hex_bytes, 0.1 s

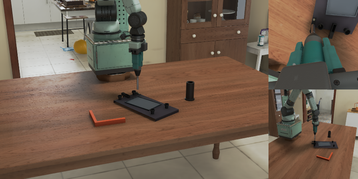R 12 522 1732, 0 100 0, -44 0 -90, 37. Camera 685, 0 35 94, 100 1 0

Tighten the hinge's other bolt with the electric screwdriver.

800800800800800800FFF
